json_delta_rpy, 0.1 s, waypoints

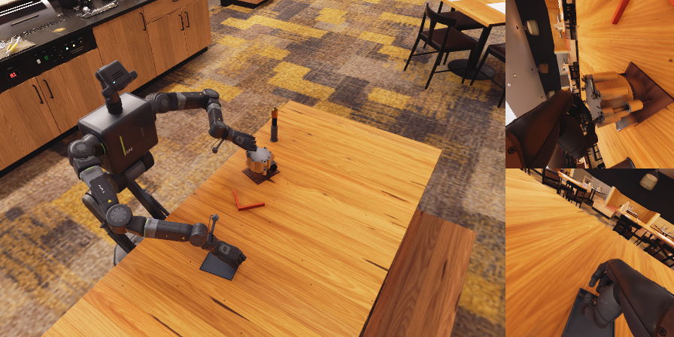R 691 -112 30, 7 22 -97, 98 17 11, 4, tips 18 33 106, 18 61 108, 6 43 74, -10 40 65, -22 39 60. L 434 432 155, 12 77 -63, -98 18 3, 0, tips 18 -37 106, 19 -53 108, 6 -45 63, -10 -42 56, -22 -42 51. Base. Camera 1263 -829 1383, -41 62 -67, 84 54 -2

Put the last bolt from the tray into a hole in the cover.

{"right": {"position": {"x": 0.1, "y": -0.1, "z": 0.0}, "thumb": {"thumb_x": 0.1, "thumb_y": -0.2, "thumb_z": 0.5}, "middle": {"middle_x": -0.7, "middle_y": 0.1, "middle_z": 0.3}, "ring": {"ring_x": 0.0, "ring_y": 0.0, "ring_z": 0.1}, "little": {"little_x": 0.2, "little_y": 0.0, "little_z": 0.0}}, "left": {"position": {"x": -1.3, "y": -4.2, "z": 2.0}, "rotation": {"roll": 9.3, "pitch": -1.6, "yaw": -0.1}, "thumb": {"thumb_x": -0.2, "thumb_y": -3.9, "thumb_z": -2.4}, "index": {"index_x": 0.1, "index_y": 3.9, "index_z": -3.1}, "middle": {"middle_x": 0.0, "middle_y": 0.1, "middle_z": 0.3}, "ring": {"ring_x": -0.2, "ring_y": 0.4, "ring_z": 0.3}, "little": {"little_x": 0.3, "little_y": 0.0, "little_z": -0.1}}, "base": {"forward": 0.4, "left": 0.6, "turn_left": 0.0}}
